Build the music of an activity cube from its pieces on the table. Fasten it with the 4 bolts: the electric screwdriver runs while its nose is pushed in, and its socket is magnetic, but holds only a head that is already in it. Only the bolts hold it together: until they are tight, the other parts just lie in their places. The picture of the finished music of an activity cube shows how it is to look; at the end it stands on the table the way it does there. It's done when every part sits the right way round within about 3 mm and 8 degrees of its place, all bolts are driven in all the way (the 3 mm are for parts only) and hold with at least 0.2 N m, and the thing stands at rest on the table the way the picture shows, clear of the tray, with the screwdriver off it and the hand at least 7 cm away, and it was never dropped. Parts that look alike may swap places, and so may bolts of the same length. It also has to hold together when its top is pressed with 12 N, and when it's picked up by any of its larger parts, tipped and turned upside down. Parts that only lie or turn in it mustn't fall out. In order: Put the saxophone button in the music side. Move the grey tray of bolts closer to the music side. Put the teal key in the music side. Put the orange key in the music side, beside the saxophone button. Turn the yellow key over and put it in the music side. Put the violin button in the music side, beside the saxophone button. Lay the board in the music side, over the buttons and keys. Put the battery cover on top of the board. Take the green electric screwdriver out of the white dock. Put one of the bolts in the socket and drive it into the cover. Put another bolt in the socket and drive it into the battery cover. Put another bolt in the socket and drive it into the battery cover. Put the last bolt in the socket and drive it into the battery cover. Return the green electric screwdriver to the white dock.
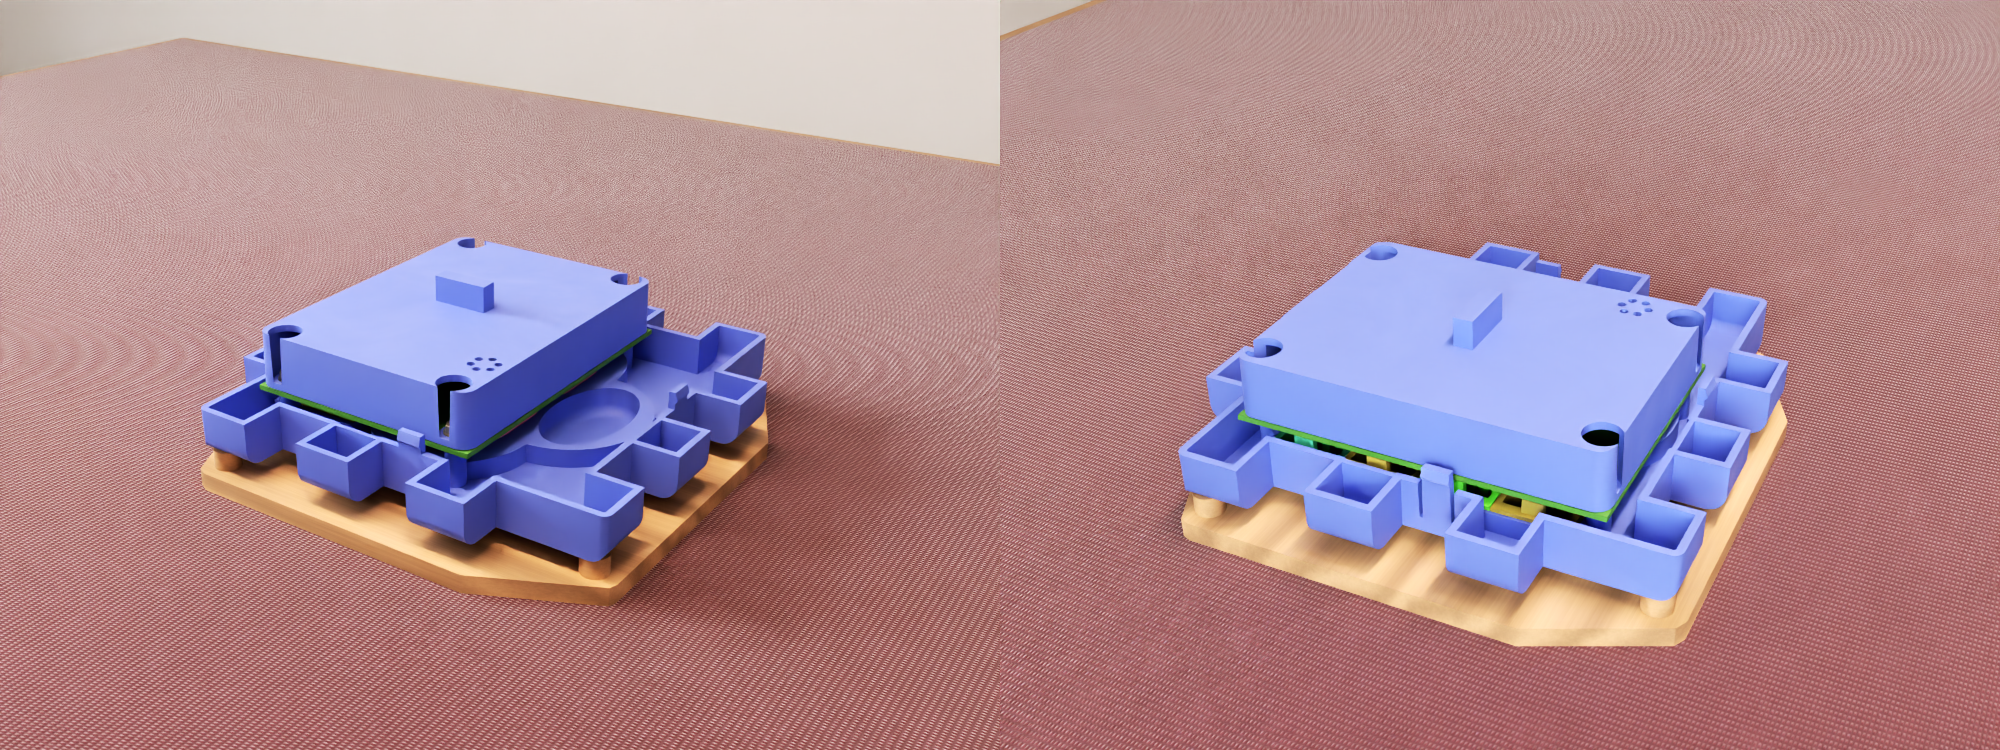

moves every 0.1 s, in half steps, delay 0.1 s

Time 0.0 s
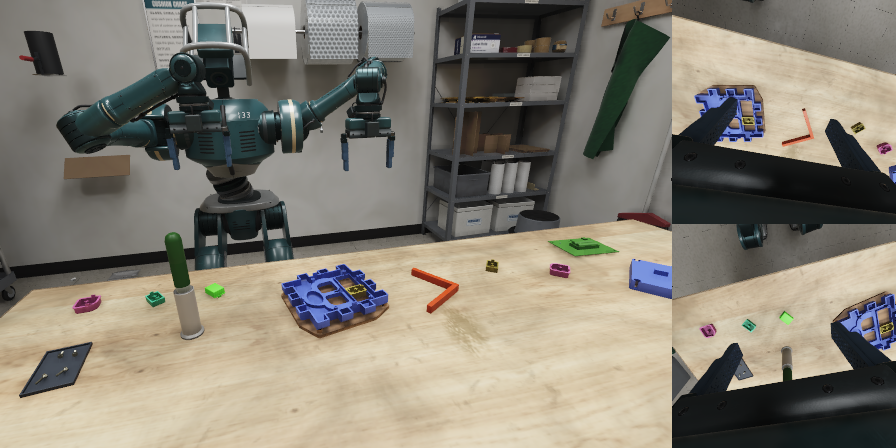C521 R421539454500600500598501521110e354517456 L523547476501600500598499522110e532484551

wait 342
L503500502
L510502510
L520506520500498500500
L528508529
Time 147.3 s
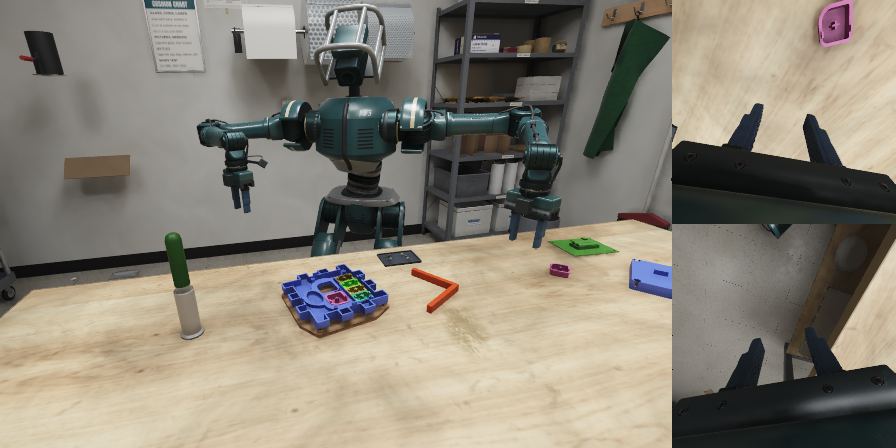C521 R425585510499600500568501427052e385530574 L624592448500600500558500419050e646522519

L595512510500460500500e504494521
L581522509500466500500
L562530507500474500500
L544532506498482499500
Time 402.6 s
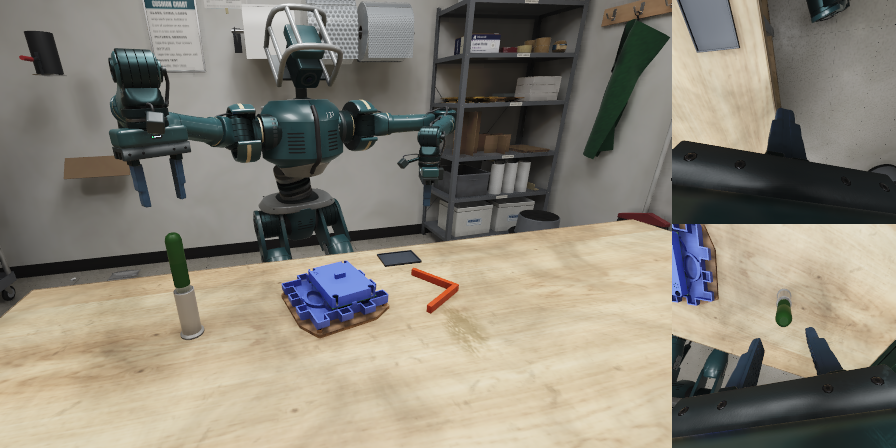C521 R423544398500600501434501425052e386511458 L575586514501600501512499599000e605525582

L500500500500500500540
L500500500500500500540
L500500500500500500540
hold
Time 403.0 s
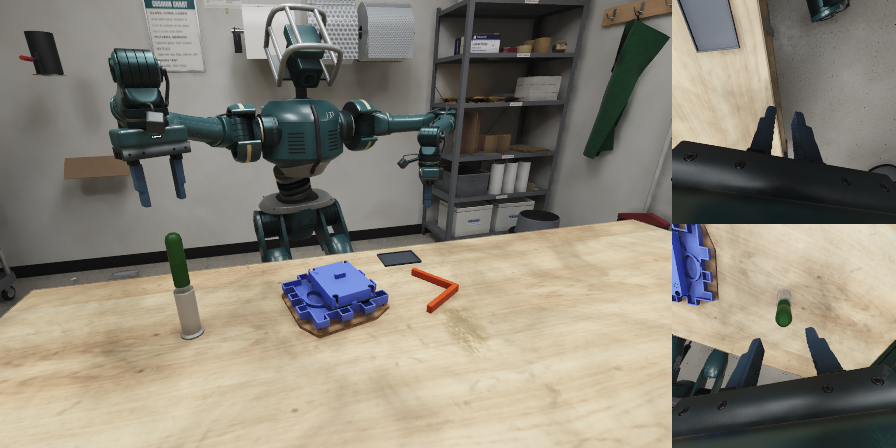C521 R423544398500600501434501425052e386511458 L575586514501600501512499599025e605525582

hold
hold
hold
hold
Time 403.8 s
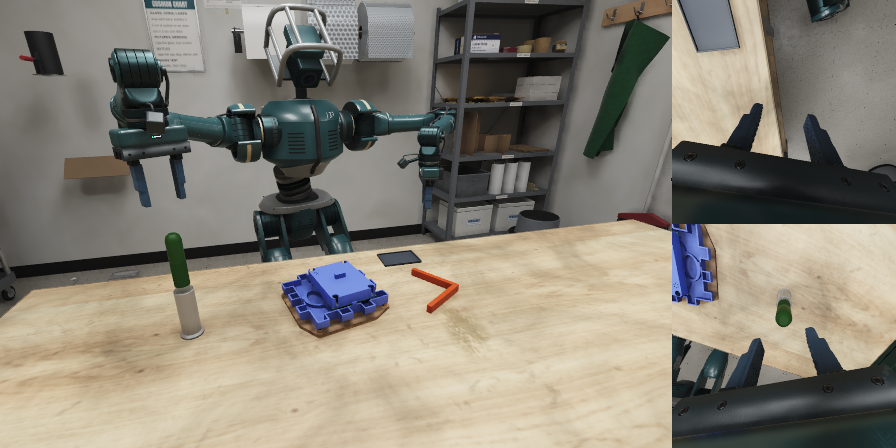C521 R423544398500600501434501425052e386511458 L575586514501600501512499599052e605525582

hold
hold
hold
hold
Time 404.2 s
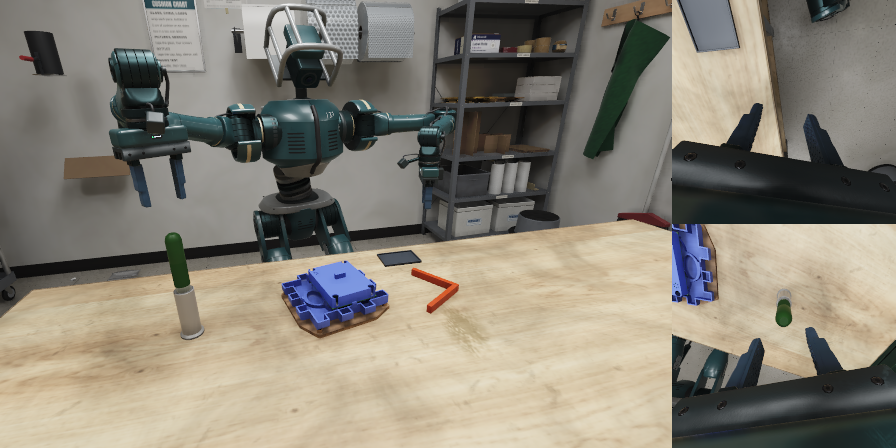C521 R423544398500600501434501425052e386511458 L575586514501600501512499599052e605525582

done
